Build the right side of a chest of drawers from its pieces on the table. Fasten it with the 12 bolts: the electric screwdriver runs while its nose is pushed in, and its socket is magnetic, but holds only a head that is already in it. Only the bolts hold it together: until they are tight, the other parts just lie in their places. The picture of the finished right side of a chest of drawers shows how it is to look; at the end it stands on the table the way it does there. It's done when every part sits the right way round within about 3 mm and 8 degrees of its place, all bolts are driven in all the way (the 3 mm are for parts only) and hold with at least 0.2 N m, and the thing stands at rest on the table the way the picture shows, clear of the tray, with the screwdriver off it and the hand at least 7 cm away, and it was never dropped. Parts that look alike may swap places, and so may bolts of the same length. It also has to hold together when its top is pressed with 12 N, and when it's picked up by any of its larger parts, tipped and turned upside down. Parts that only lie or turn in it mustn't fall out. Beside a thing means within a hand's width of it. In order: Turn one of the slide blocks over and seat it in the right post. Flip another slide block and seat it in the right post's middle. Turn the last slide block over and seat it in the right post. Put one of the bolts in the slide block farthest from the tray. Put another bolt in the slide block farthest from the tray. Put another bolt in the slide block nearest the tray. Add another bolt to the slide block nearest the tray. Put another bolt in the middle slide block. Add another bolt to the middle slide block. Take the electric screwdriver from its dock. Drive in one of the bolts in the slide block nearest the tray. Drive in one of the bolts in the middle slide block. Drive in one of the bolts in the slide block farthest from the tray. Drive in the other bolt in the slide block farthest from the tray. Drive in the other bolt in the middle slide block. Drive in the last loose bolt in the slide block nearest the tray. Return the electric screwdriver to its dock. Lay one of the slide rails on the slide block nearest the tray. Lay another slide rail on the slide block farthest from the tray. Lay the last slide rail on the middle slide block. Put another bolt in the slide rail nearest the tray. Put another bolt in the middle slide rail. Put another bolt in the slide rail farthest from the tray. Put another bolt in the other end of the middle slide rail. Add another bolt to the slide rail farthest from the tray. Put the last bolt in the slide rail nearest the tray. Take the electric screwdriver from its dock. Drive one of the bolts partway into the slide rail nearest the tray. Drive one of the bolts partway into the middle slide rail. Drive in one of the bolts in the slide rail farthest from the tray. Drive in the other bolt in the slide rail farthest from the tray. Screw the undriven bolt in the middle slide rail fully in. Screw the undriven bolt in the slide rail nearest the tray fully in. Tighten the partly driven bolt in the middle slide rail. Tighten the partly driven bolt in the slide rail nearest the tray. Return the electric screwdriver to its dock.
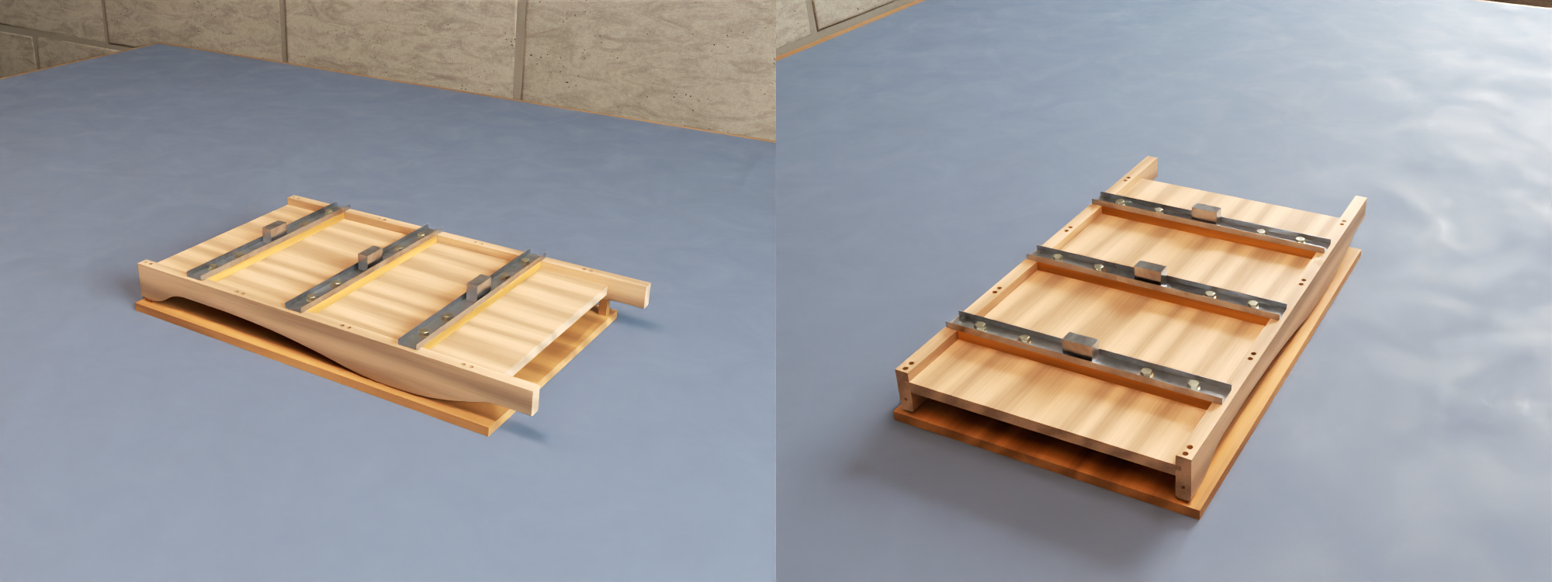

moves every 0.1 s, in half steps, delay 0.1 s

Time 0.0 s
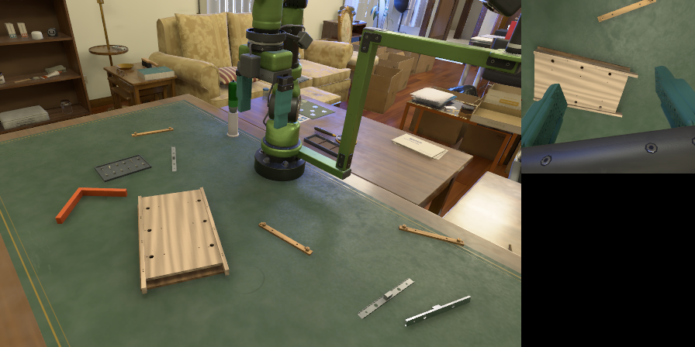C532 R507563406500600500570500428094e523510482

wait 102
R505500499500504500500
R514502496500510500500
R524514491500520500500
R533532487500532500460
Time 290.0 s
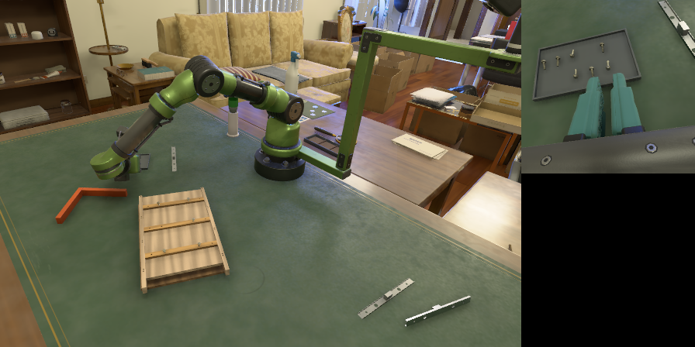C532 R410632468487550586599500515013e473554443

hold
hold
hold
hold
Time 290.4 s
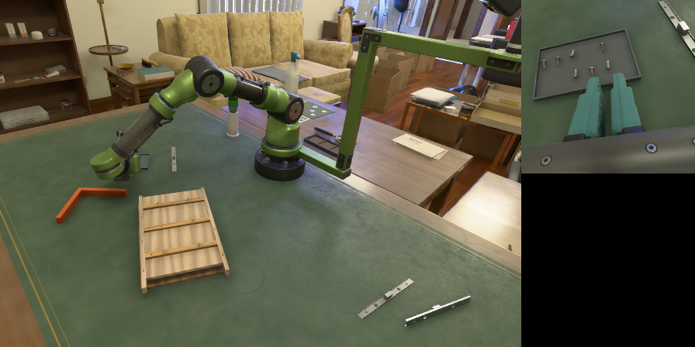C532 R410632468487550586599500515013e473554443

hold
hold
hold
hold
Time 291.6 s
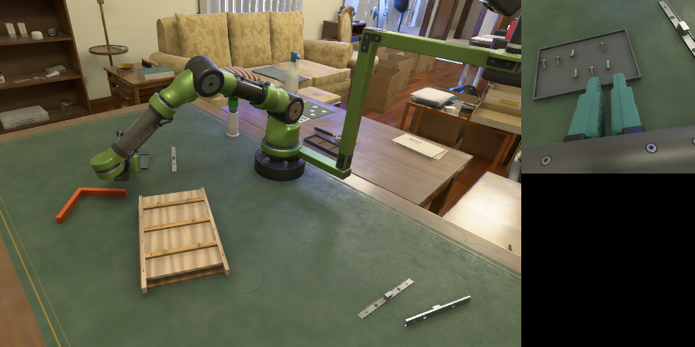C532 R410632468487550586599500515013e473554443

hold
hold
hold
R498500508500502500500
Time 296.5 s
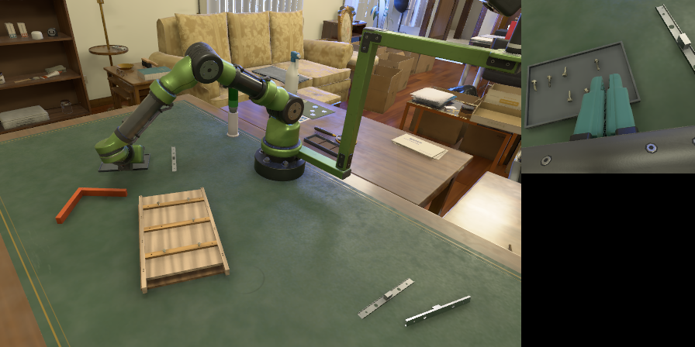C532 R411630476490559580599500512006e472548449

R543462423460494493500
R544468421457494494500
R543472419457494494500
R544478417458494492500
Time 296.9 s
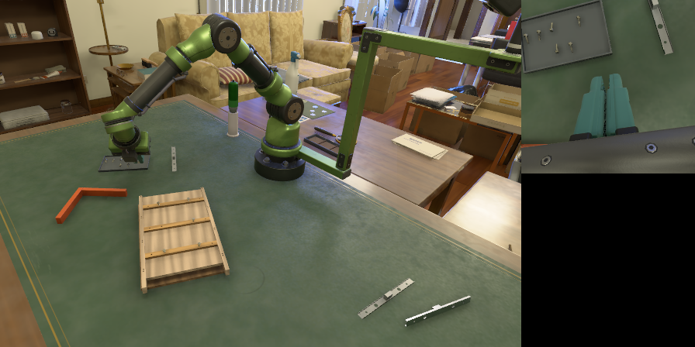C532 R420623461490578561599500516006e481533456

R545482415457492491500
R545486415457492491500
R545490415459492490500
R542496416459494490500
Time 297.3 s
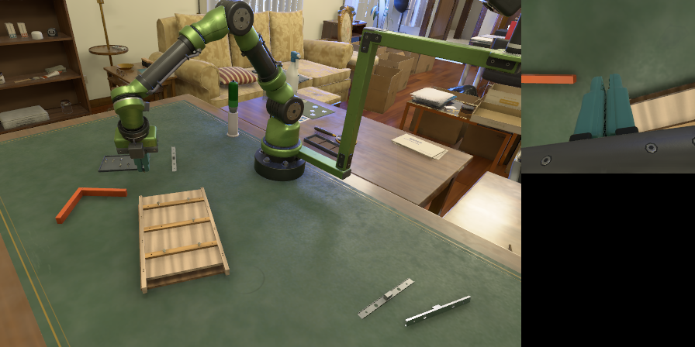C532 R430618442492594532598500522006e488525463

R543500414458494489500
R545504415458492489500
R545510415459492487500
R542514416459494487500
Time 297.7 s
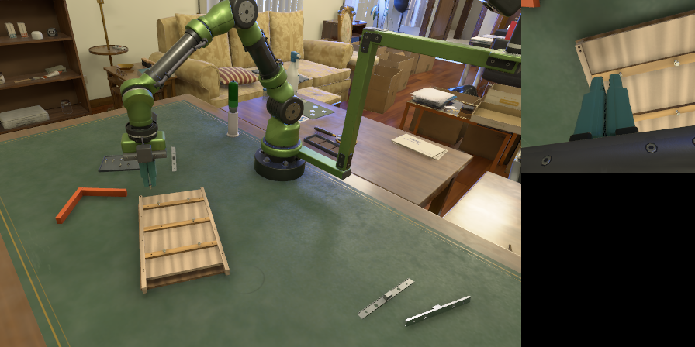C532 R441618421500600498596500528006e490522468

R540518419463494488500
R535520432471494490500
R525516454481496493500
R512510475490498497500
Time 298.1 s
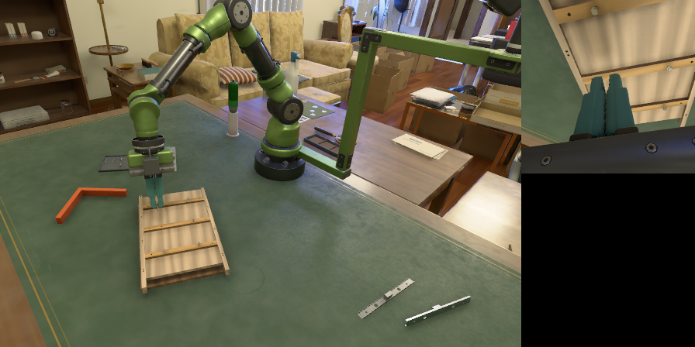C532 R449622405509596474595500532006e486523469

R506506490
hold
hold
hold
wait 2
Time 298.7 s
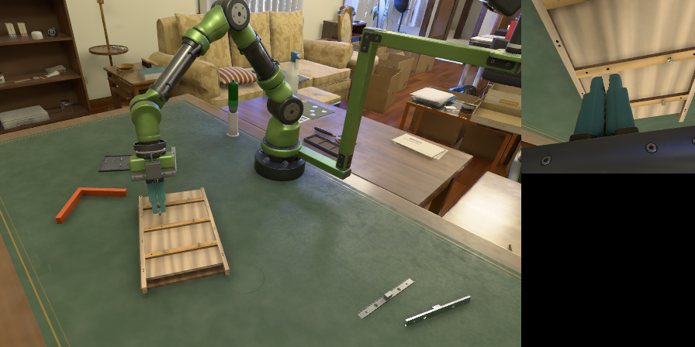C532 R450623403510595471595500533006e485524469

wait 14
R500502500
R500510500
R500520500
R500528500
R500530500
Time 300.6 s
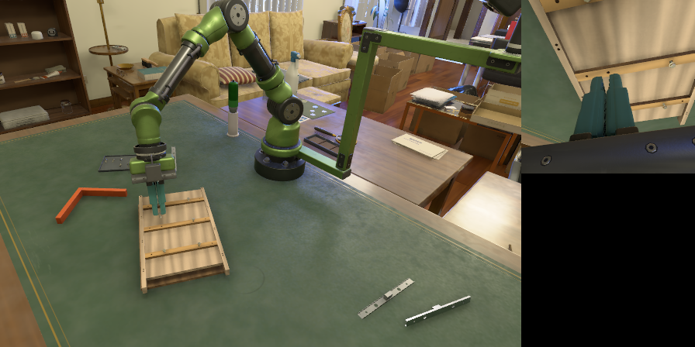C532 R450625403510595471595500533006e484525468

R500520500
R500512500
R500506500
R501504498
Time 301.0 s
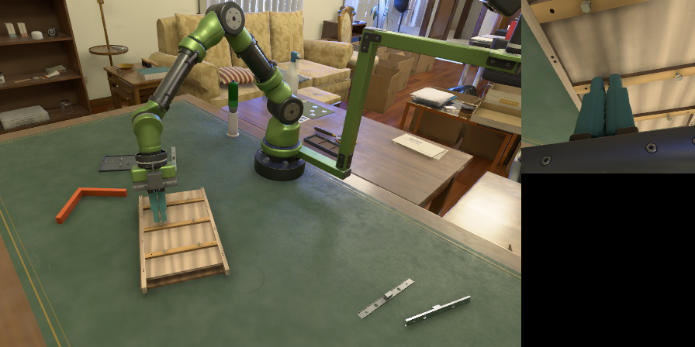C532 R450630403510595471595500533006e482527467

hold
R501502503
hold
R499500502
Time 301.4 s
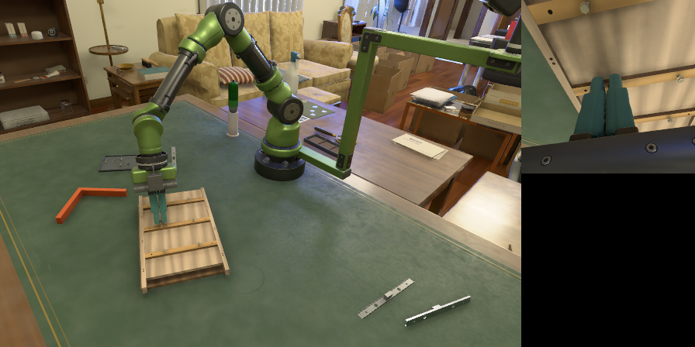C532 R450631403510595471595500533006e482527467

R498500499
hold
R501502498
hold
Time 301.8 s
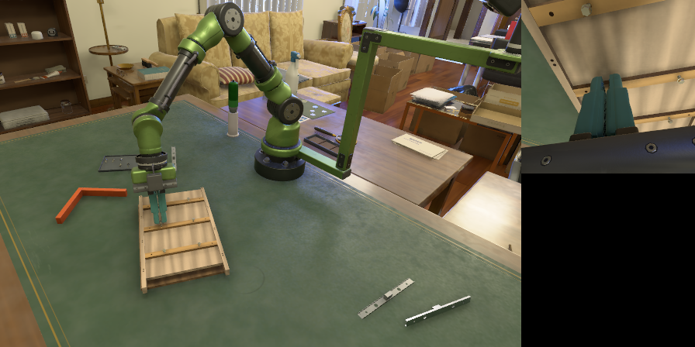C532 R450631403510595471595500533006e482527467

R502500501
R502500501
R502502501
hold
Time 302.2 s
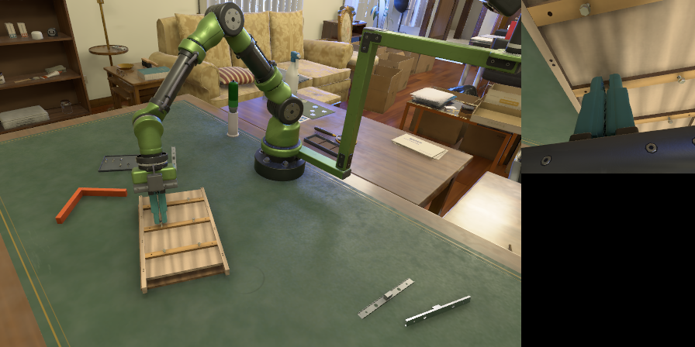C532 R450631403510595471595500532006e482527467

hold
hold
hold
hold
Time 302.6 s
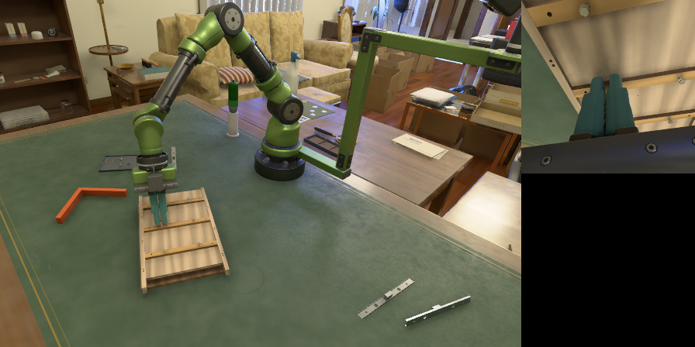C532 R450631403510595471595500532006e482527467

hold
hold
hold
hold
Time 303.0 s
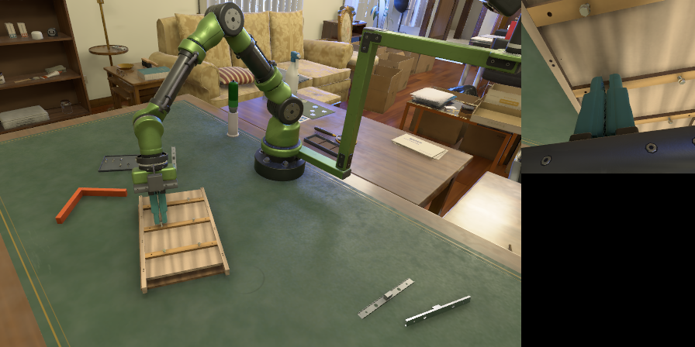C532 R450631403510595471595500532006e482527467

hold
hold
hold
hold
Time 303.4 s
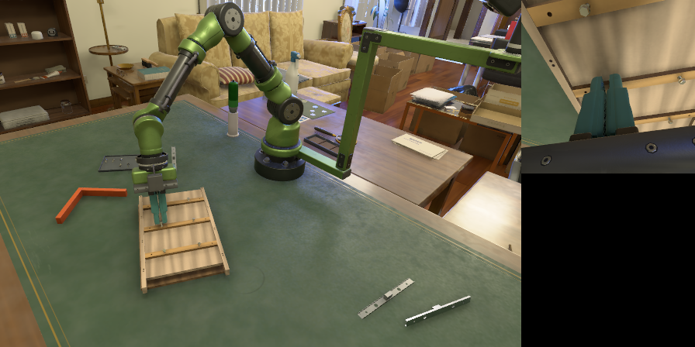C532 R450631403510595471595500532006e482527467

hold
hold
hold
hold
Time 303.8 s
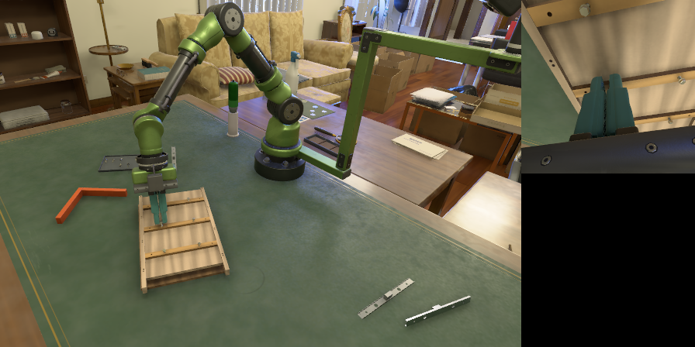C532 R450631403510595471595500532006e482527467

hold
hold
hold
hold
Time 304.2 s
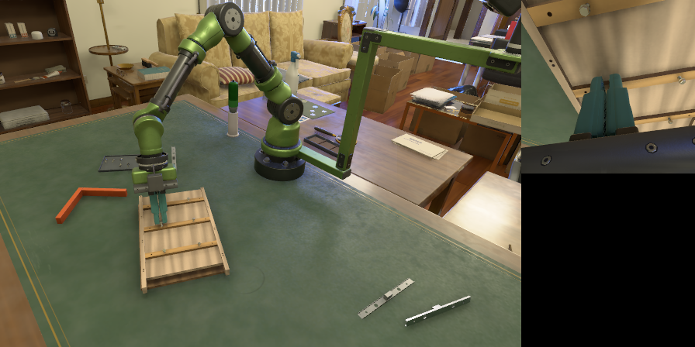C532 R450631403510595471595500532006e482527467

hold
hold
hold
hold
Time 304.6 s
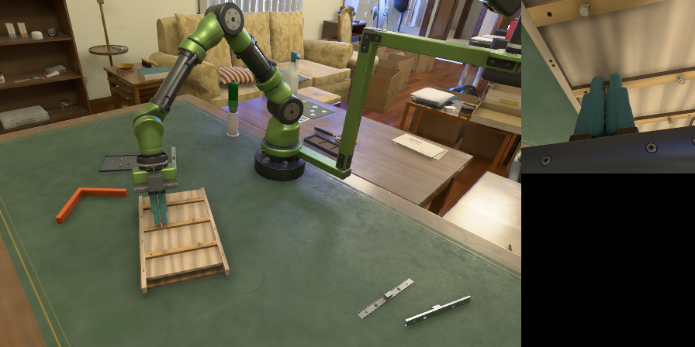C532 R450631403510595471595500532006e482527467

hold
hold
hold
hold
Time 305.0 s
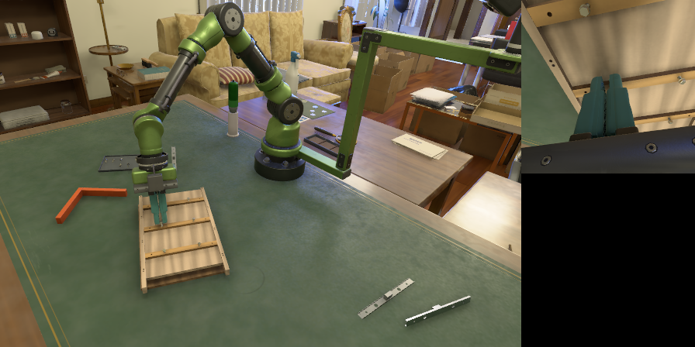C532 R450631403510595471595500532006e482527467

hold
hold
hold
hold
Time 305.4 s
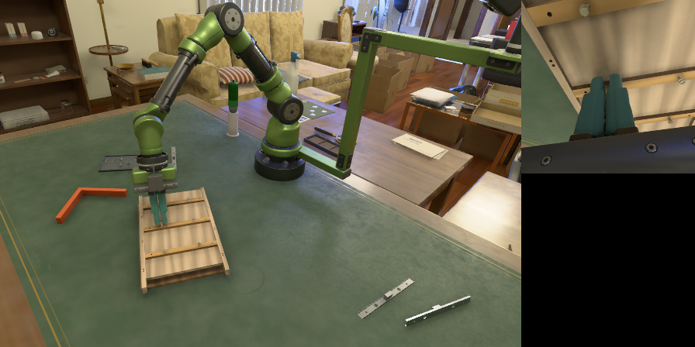C532 R450631403510595471595500532006e482527467

hold
hold
hold
hold
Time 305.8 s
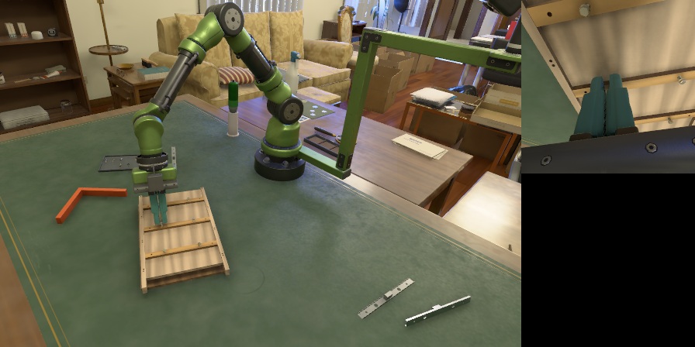C532 R450631403510595471595500532006e482527467

hold
hold
hold
hold
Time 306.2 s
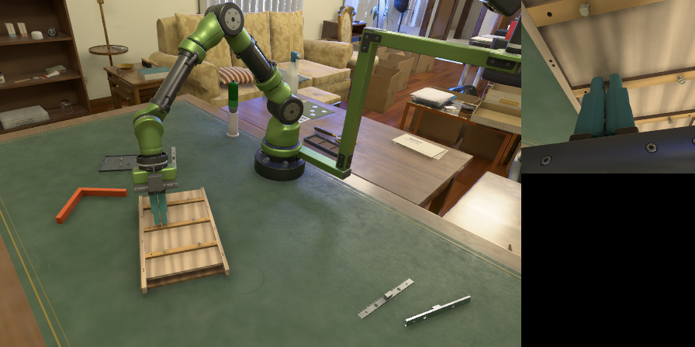C532 R450631403510595471595500532006e482527467

hold
hold
hold
hold
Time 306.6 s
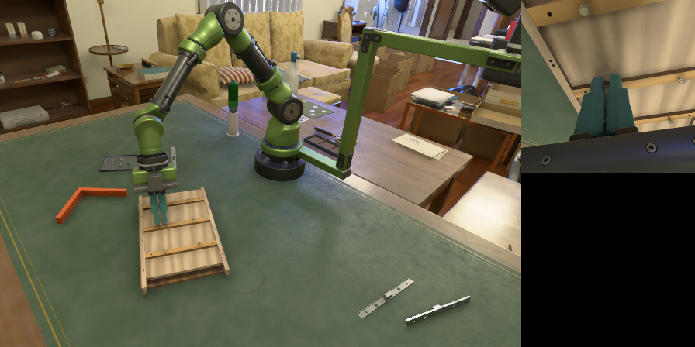C532 R450631403510595471595500532006e482527467

hold
hold
hold
hold
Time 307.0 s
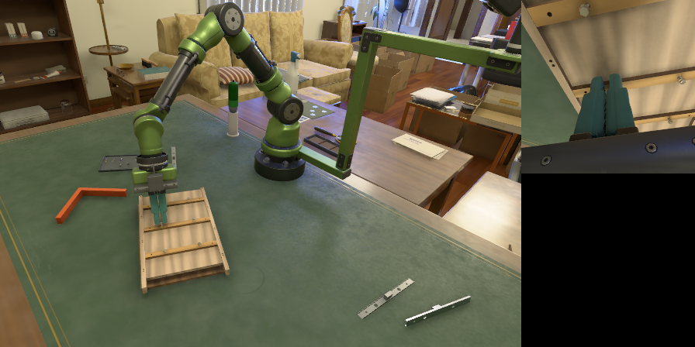C532 R450631403510595471595500532006e482527467

hold
hold
hold
hold
hold
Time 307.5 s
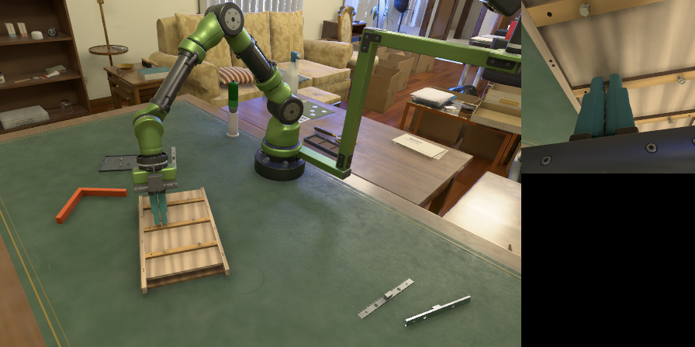C532 R450631403510595471595500532006e482527467

hold
hold
hold
R500502500
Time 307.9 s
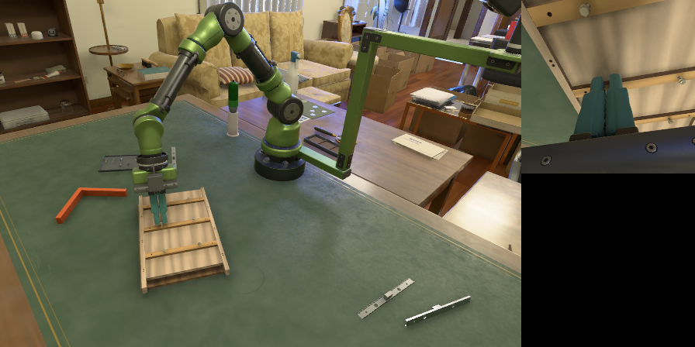C532 R450631403510595471595500532006e482527467

R500504500500500500514
R498504499500500500504
hold
R500496500
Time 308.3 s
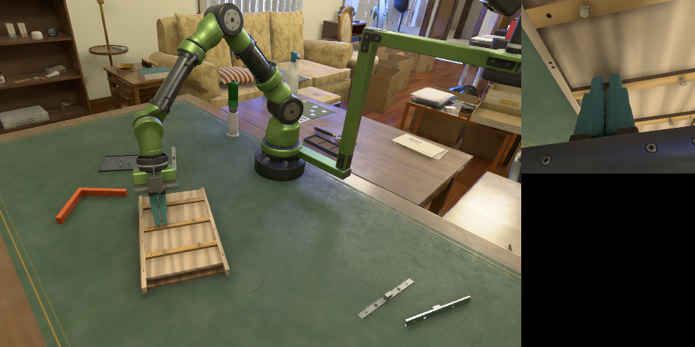C532 R450632403510595471595500532006e481527467

R500490500
R497480510500502500500
R493468524500506500500
R489458547502516501500
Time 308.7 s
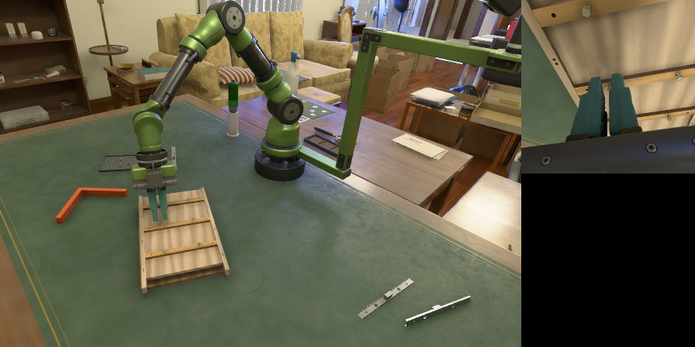C532 R450628405510595471595500531010e483526468

R483454569503528502540
R480454586504538500540
R480456593507544500540
R483460597507546500540
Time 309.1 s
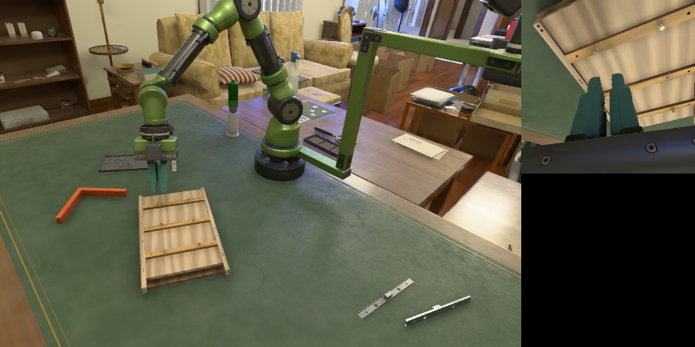C532 R446618421502596472600500508019e492519476

R486462599507548500534
R493462598508548498500
R498462598506546497500
R501464600506546497500
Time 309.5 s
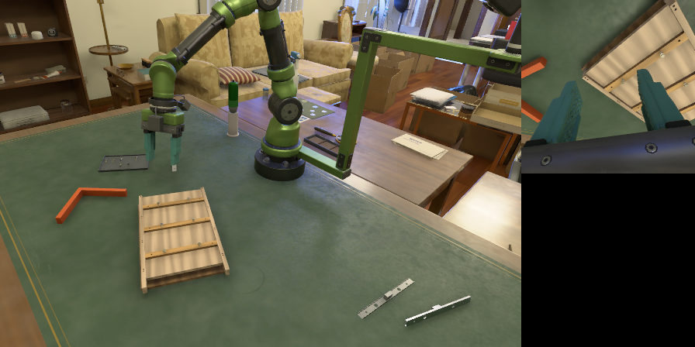C532 R444611439494597477597500477060e505513483

R503466602506548497500
R508468602506548497500
R511468599507546495500
R516468600507546495500
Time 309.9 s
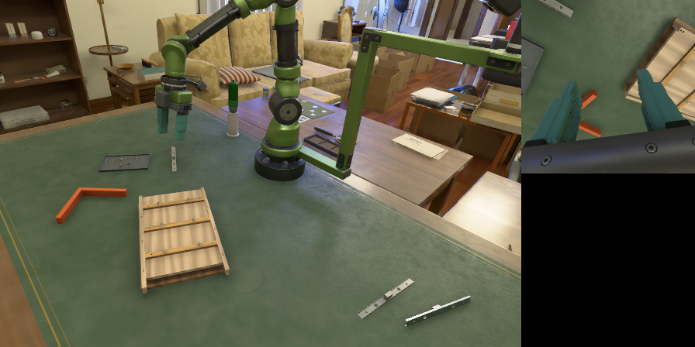C532 R445602464489598485580500440060e517510488

R520470600506548494500
R523470599503548495500
R527470600504546493500
R532470600506546494500
